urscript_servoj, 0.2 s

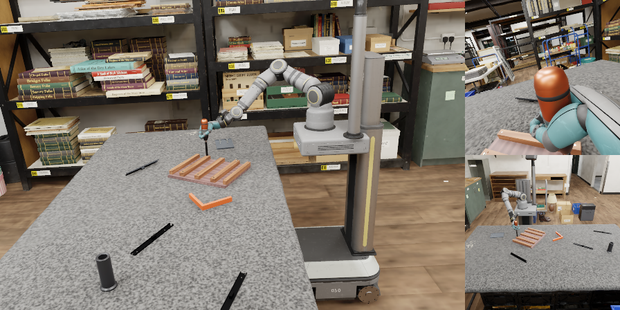R joints 50 64 52 101 -24 -20 35, 640 30 143, 44 74 -51, 87 -50 3, 0, tips 14 31 101, 17 38 104, 3 35 101. Torso joints 550. Base. Camera 423 1842 743, 4 -93 -36, -100 -2 -6
servoj([0.8782, 1.1090, 0.9013, 1.7649, -0.4205, -0.3505, 0.6190])
rq_move(255)
set_thumb([0.014, 0.031, 0.101])
set_index([0.017, 0.038, 0.104])
set_middle([0.003, 0.035, 0.101])
set_torso([0.550])
set_base([0.000, 0.000, 0.0000])

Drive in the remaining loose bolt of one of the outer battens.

servoj([0.8782, 1.1209, 0.8997, 1.7645, -0.4253, -0.3537, 0.6190])
set_thumb([0.016, 0.045, 0.096])
set_index([0.015, 0.019, 0.093])
set_middle([0.004, 0.034, 0.100])
